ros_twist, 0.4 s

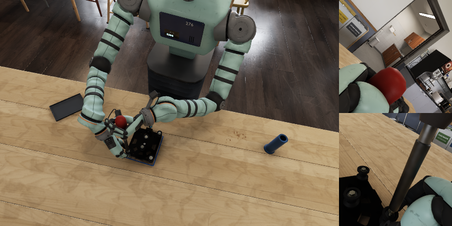R 604 -45 804, -27 35 -90, 79 61 0, 4, tips 13 27 104, 13 52 106, 5 37 56. L 611 -87 1020, 21 -97 14, -98 -20 9, 0, tips 12 -42 99, 16 -31 100, 4 -33 99. Base. Camera 846 158 1554, -53 -12 -84, -32 94 7

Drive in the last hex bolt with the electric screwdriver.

right_twist: {linear: {x: 0.000, y: 0.000, z: 0.000}, angular: {x: 0.00, y: 0.00, z: 0.00}}
right_gripper: {position: 0.000}
right_thumb: {thumb_x: 0.000, thumb_y: 0.000, thumb_z: 0.000}
right_index: {index_x: 0.000, index_y: 0.000, index_z: 0.000}
right_middle: {middle_x: 0.000, middle_y: 0.000, middle_z: 0.000}
left_twist: {linear: {x: -0.001, y: 0.001, z: -0.011}, angular: {x: 0.00, y: 0.00, z: 0.00}}
left_gripper: {position: 0.000}
left_thumb: {thumb_x: 0.000, thumb_y: 0.000, thumb_z: 0.000}
left_index: {index_x: 0.000, index_y: 0.000, index_z: 0.000}
left_middle: {middle_x: 0.000, middle_y: 0.000, middle_z: 0.000}
cmd_vel: {linear: {x: 0.000, y: 0.000}, angular: {z: 0.000}}
